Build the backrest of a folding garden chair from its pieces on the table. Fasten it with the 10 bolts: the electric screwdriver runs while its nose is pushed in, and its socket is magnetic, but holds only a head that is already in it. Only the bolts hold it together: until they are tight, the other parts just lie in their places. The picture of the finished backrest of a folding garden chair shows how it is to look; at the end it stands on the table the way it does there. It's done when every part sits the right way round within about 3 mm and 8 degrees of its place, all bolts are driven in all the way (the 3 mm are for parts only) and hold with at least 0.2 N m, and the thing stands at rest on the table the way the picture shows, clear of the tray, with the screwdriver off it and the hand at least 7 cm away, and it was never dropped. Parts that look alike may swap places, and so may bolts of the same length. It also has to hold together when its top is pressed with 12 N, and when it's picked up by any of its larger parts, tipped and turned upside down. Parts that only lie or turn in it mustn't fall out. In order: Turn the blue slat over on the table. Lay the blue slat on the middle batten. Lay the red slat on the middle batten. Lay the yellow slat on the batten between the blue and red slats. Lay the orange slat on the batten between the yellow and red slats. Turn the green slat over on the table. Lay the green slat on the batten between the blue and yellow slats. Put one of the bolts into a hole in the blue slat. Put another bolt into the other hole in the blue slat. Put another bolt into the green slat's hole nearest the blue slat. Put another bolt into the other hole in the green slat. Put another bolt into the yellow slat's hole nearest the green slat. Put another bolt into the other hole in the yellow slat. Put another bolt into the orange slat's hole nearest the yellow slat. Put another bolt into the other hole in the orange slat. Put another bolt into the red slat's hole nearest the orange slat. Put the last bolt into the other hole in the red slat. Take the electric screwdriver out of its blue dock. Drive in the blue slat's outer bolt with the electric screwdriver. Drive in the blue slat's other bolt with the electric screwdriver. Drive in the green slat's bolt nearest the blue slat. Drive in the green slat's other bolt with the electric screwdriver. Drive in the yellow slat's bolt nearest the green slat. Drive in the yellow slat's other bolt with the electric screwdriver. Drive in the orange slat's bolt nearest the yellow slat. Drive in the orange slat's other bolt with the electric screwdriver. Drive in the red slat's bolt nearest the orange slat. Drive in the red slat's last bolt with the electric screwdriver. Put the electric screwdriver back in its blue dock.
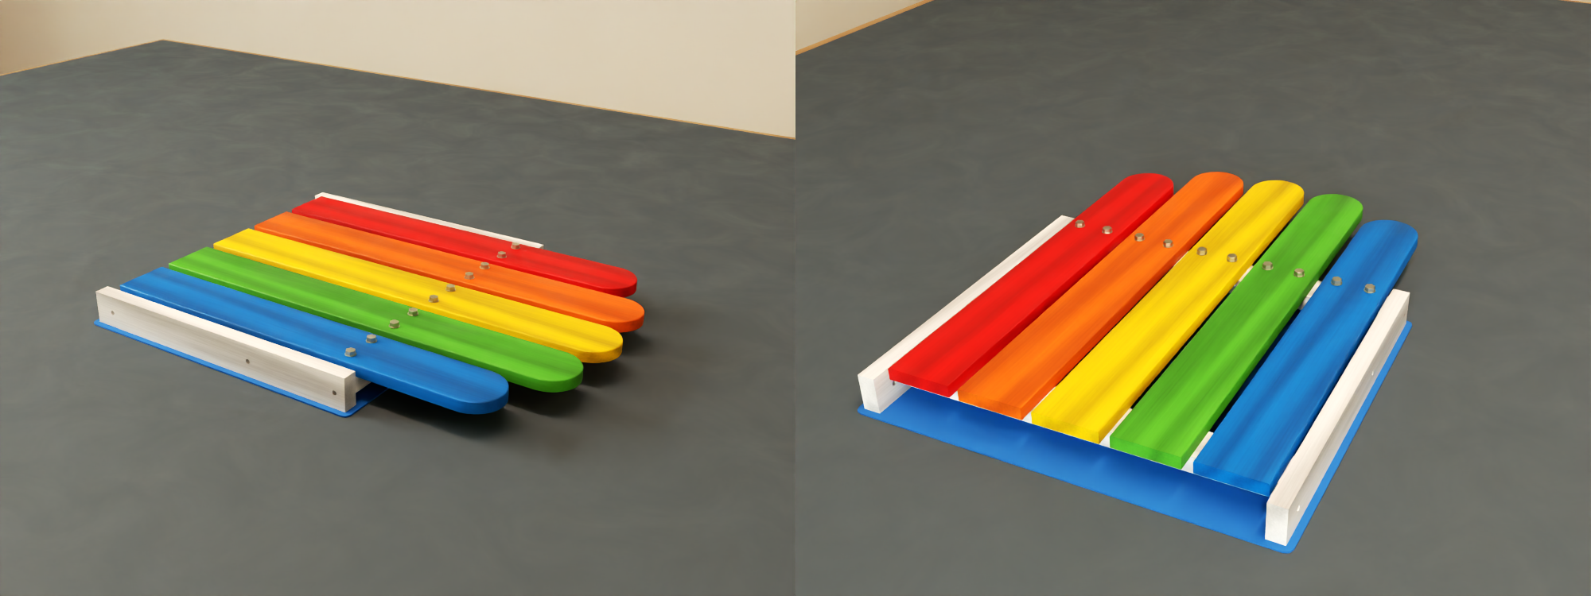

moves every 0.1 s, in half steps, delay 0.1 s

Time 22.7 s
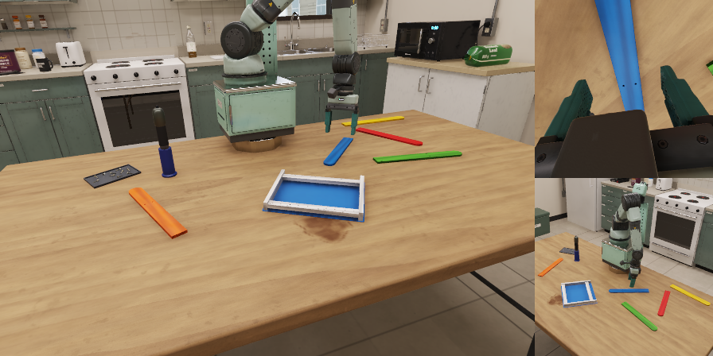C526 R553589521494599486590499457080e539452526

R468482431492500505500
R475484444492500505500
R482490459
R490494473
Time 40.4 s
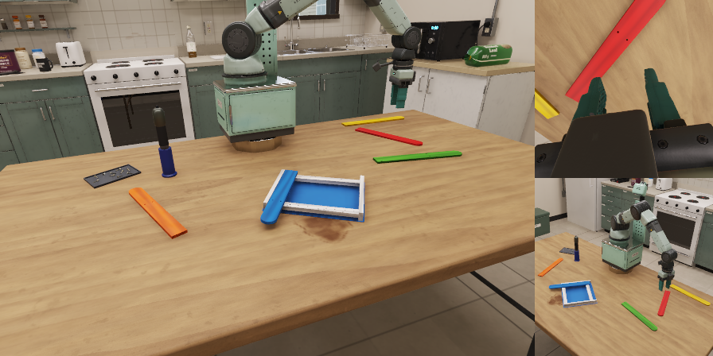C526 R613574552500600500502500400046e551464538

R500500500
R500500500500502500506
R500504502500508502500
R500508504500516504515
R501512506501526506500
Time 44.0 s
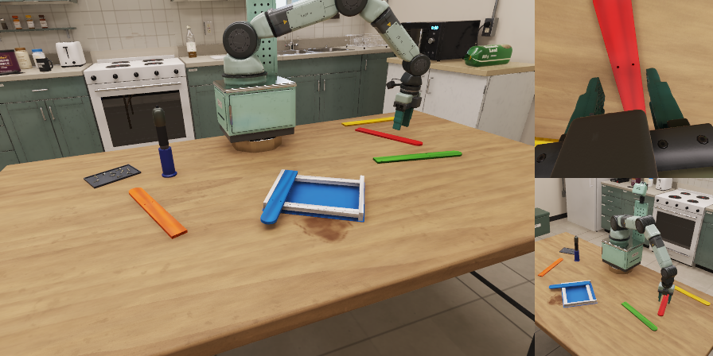C526 R621599550497600504424500435050e561486544

R513534483493500495500
R507526489496500496500
R504516498
R500510500
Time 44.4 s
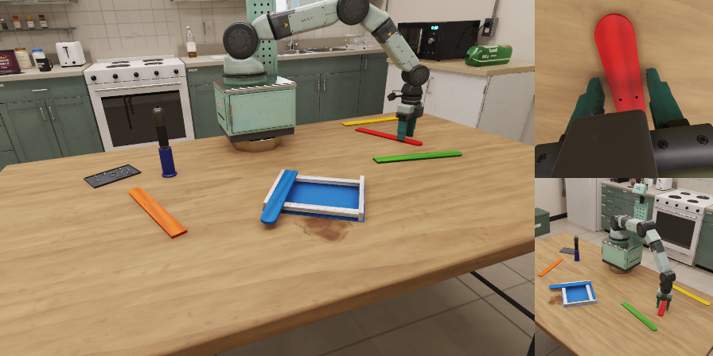C526 R623605547500600500424500435050e563491545

R500504500
R500502500
hold
hold
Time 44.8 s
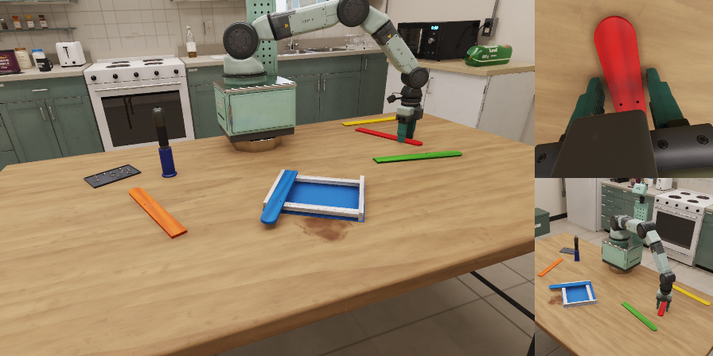C526 R623606547500600500424500435050e563491545

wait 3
R500500500500500500460
R500500500500500500460
R500500500500500500460
R500500500500500500460
R500500500500500500490
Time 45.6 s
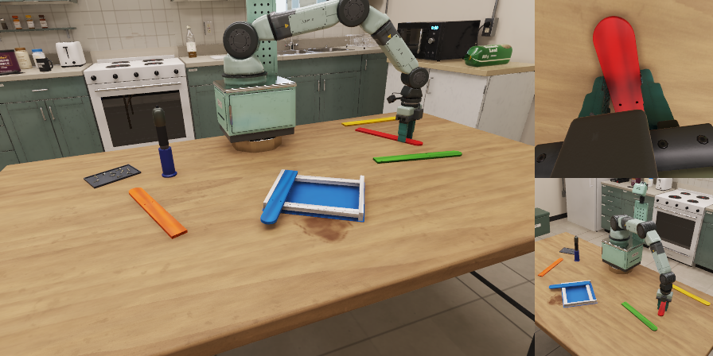C526 R623606547500600500424500435037e563491545

R500500500500500500490
R500500500500500500490
R498490498
R495480494
R488468479500504500500
R479458466500508500500
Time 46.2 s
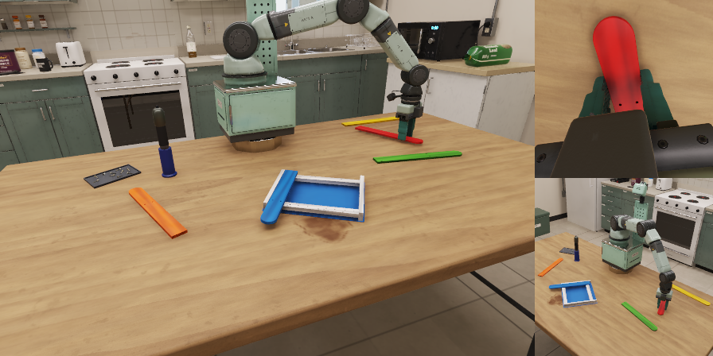C526 R621602545500600500423500436037e562487543

R469458448500510500500
R458464435500512502500
R453472428500516502500
R453480426500516500500
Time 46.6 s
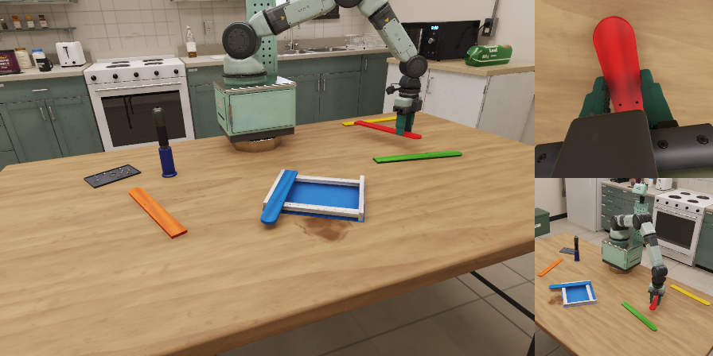C526 R613594532500600500417500444037e557476536

R449488420500516500500
R447494418500516500500
R444496413500518500500
R444498411500518502500
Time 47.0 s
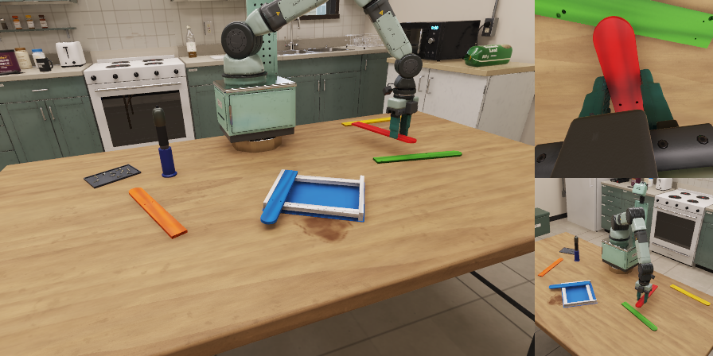C526 R601592513501600500411500455037e551469525

R446498412500516502500
R451500418500516500500
R454500416500518500500
R455502418500518500500
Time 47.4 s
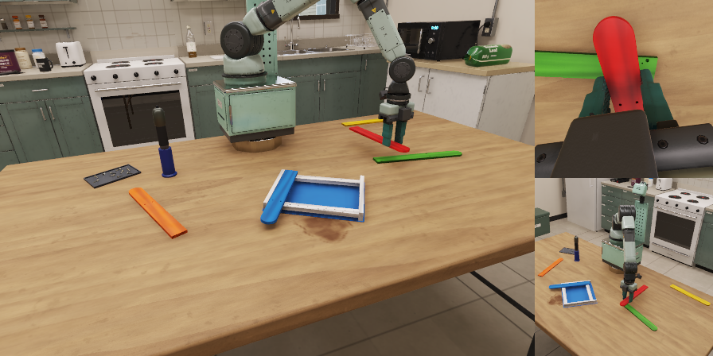C526 R590592495500600500406500466037e545467514

R452500414500518500500
R452496414500516500500
R448496412500516500500
R446498414500516500500
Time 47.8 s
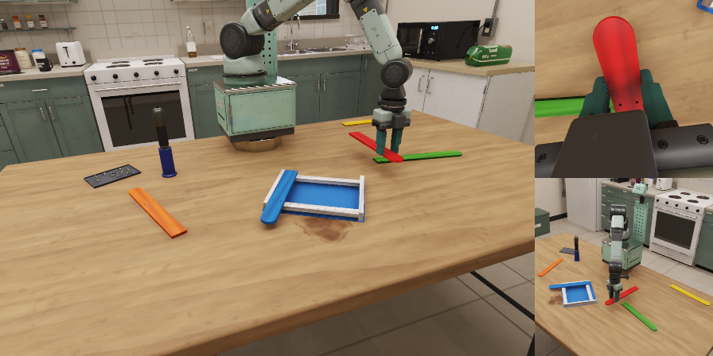C526 R579591475500600500402500479037e538467503

R446500416500518500500
R449500418500518500500
R451502418500516500500
R450506416500516500500
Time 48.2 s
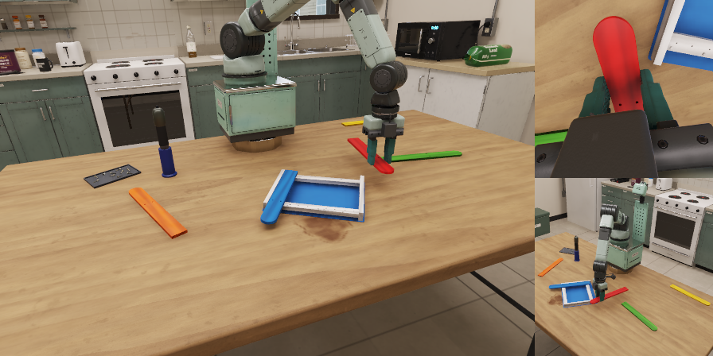C526 R567592455500600500400500494037e531469493

R451506418500518500500
R449504420500518500500
R449500420500516500500
R447498418500516500500
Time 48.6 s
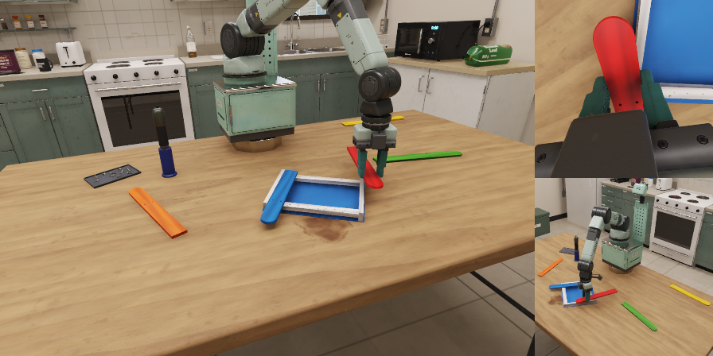C526 R557592439500600500400500505037e524473483

R448500416500518500500
R453504418500518500500
R455508422500516500500
R455510424498516500500
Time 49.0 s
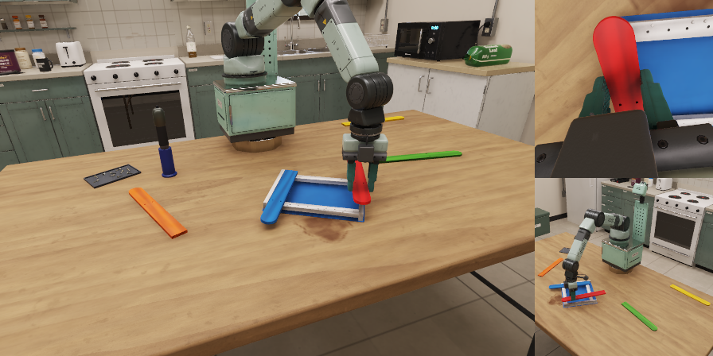C526 R546593421500600500402500518037e517481475

R462514437498512500500
R470520450500508500500
R481522472500506500500
R491520485
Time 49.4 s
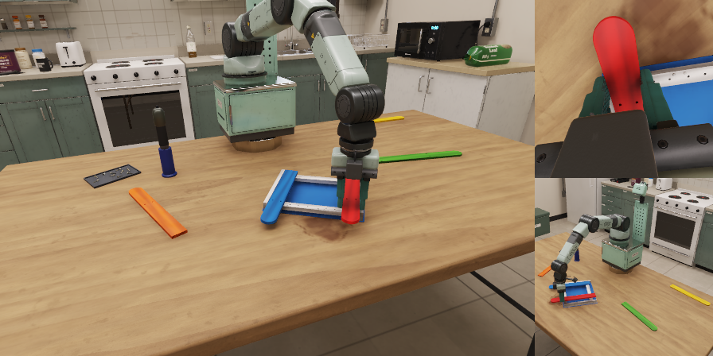C526 R539597410500600500403500526037e513490470

R497514494
R500508500
hold
R500500500
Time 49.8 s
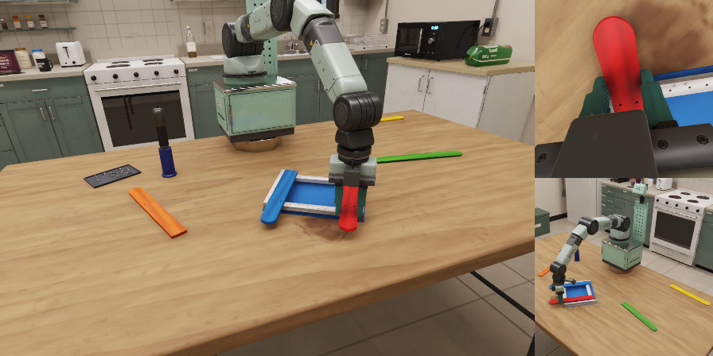C526 R539599409500600500403500526037e513492469

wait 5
R500502500
R500504500502500500500
hold
R500504500
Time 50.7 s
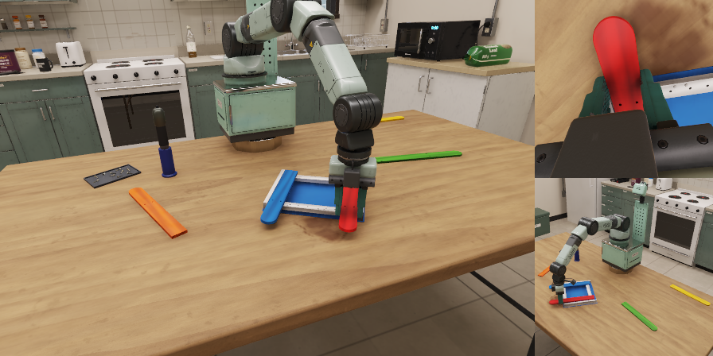C526 R539600409500600500403500526037e512493469

R500504500
hold
R500502500500500500514
R500502500500500500509
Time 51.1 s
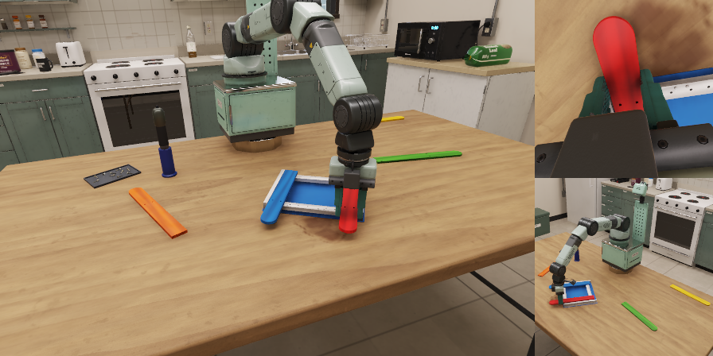C526 R539601409500600500403500526043e512493469

hold
hold
hold
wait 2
R500494500
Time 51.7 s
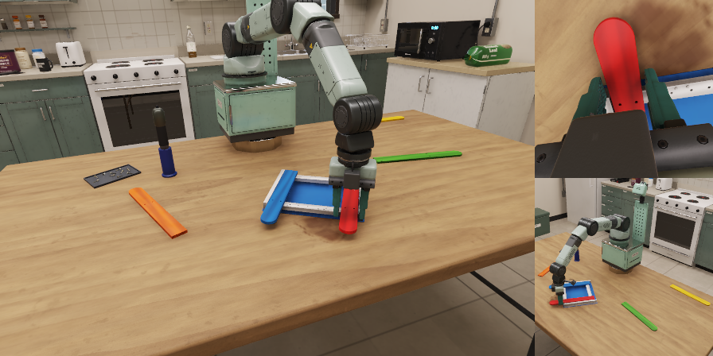C526 R539600409500600500403500526046e512493469

R500486500
R500486502
R500488502
hold
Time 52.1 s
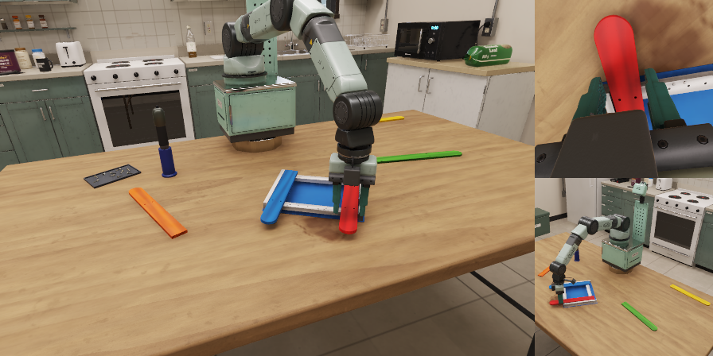C526 R539598409500600500403500526046e512491470

hold
hold
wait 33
R500498500
R503490506502498500500
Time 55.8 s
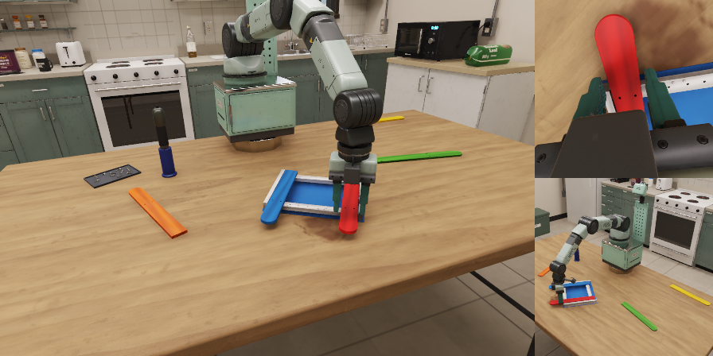C526 R539597409500600500403500526046e512491470

R507480515502494500504
R513476537500490500500
R521476554500484500508
R528482572502478500500
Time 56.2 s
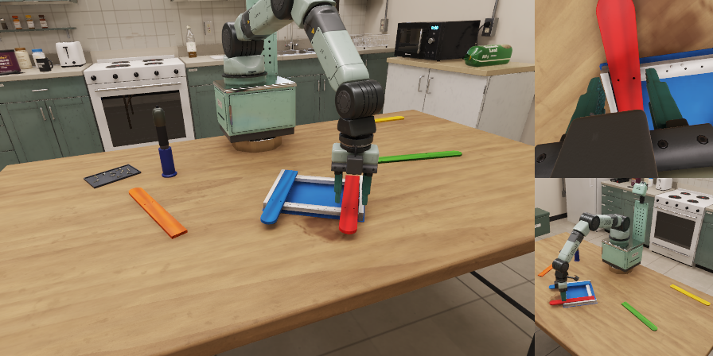C526 R542592418500600501401500516054e514482473

R532490586504474500504
R534494593504472500500
R533496596504472500505
R533500596504474500500
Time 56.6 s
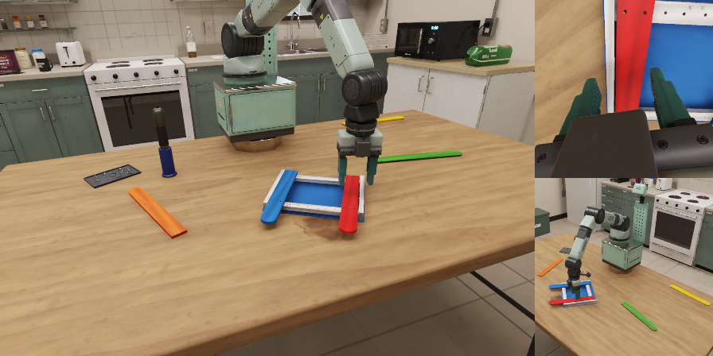C526 R549591437500600503400500498063e518472480

R537502597502474502504e523472532
R535500595502472502500
R532498594504472500504
R536496591504472500500
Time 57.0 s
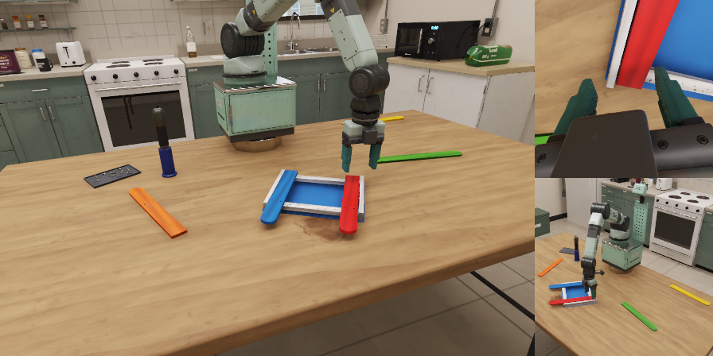C526 R556591458499600505403500477071e523466488

R538498591504472502504
R538496593502472502500
R534494593502472502503
R537494595504472502500
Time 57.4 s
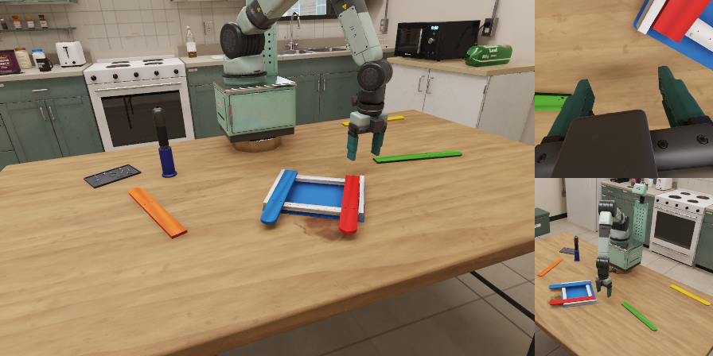C526 R564590478497600506410500456078e530462497

R537496597504474502500
R537500599502472502500
R539502599502472502500
R535498595502474502500
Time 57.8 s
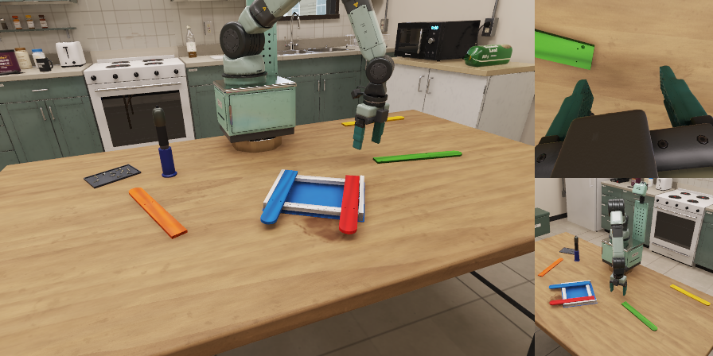C526 R573590500494600507421500438078e537461508

R533496598502472502505
R533496596502472502500
R535498595502474502500
R536498593502474502497
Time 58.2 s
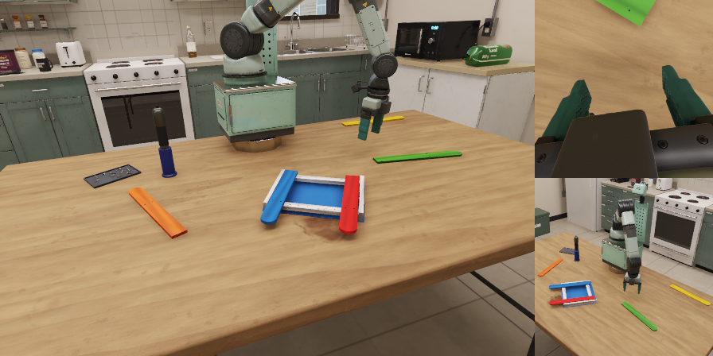C526 R580589521491599507436499423083e544461520

R534496587502472502500
R534496589502472502500
R532496594502472502500
R533496596502472502500
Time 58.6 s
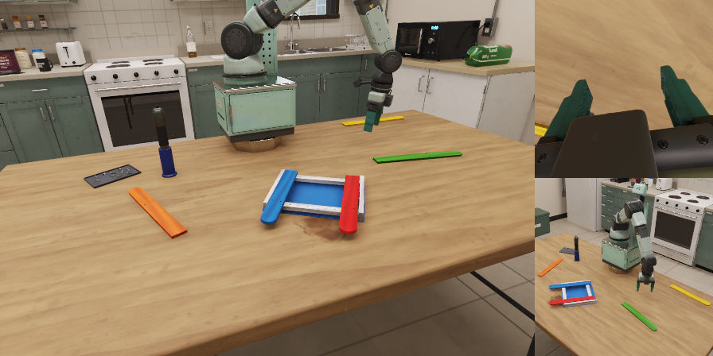C526 R587588541488599506454500411080e549463531

R535498597502472502500
R535498597500472502500
R532498594500474502500
R533498596500474504500
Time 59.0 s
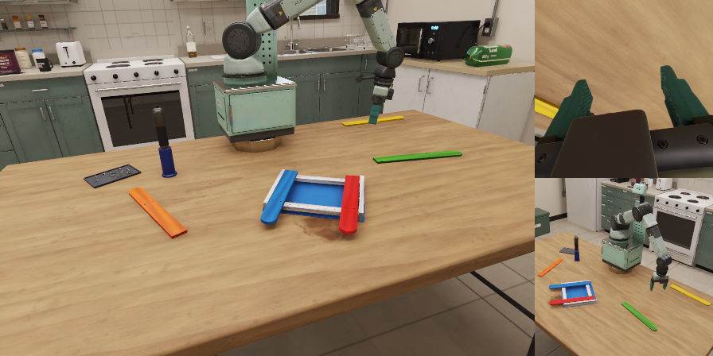C526 R596588565484599503476499403080e554468544

R534500591500474504500
R534500589502472502500
R534500589502472502500
R536500589500472502500
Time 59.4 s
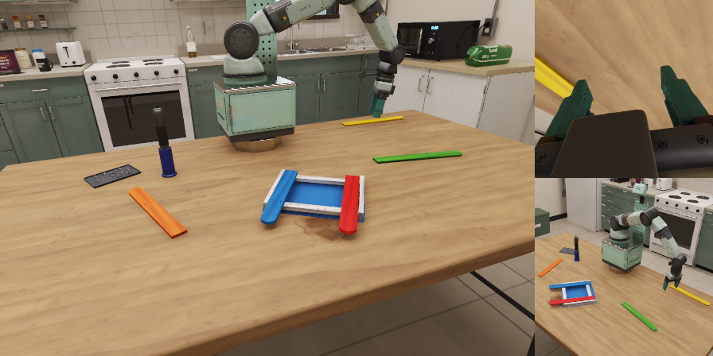C526 R602588583482598501494500400080e558476556

R536498591500474502500
R536496591500474502500
R537496595500472502500
R530498588500476500500
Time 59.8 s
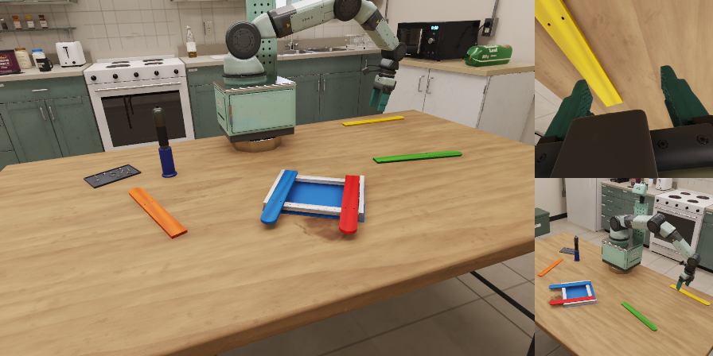C526 R610587603480598497515500401080e560490570

R524500572500480500500
R519498551500486500500
R513498531500490500500
R507498513
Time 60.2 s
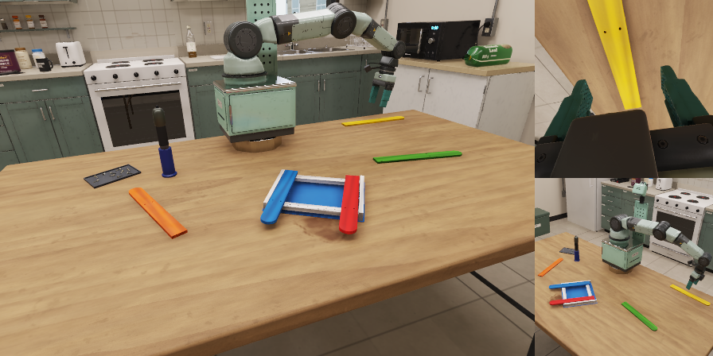C526 R614586615480598494527500404080e559502580

hold
hold
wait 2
R500500500
R496510500500500498484
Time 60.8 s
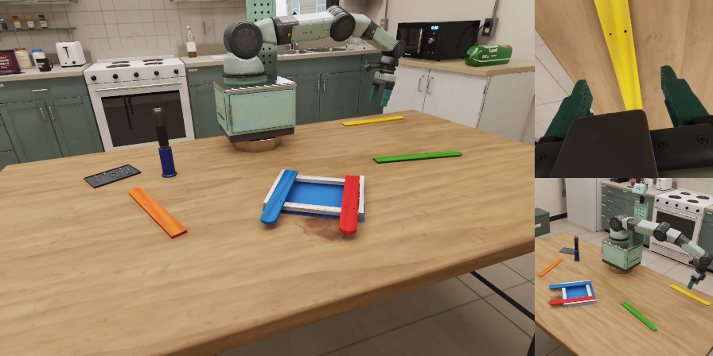C526 R615586616480598494527500404080e559502581

R488530499503500490500
R480548496504500482471
R475556492506500479500
R475558492506500479490
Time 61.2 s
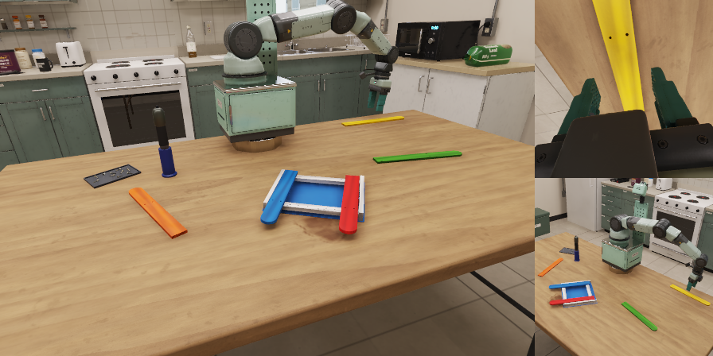C526 R611596615492600497527500404051e559493578

R480546496505500484500
R484536497503500490500
R494522499
R498516500
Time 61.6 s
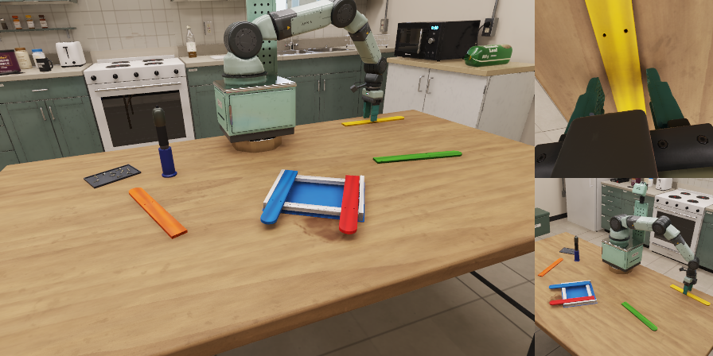C526 R607604614500600500527500404050e559491578

R500510500
hold
hold
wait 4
R500502500500500500460
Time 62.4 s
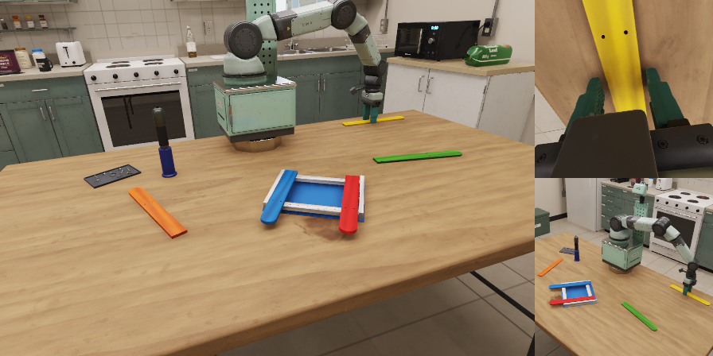C526 R607606614500600500527500404050e559492578

R500502500500500500460
R500500500500500500460
R500500500500500500490
R500500500500500500490
R500490498500502500490
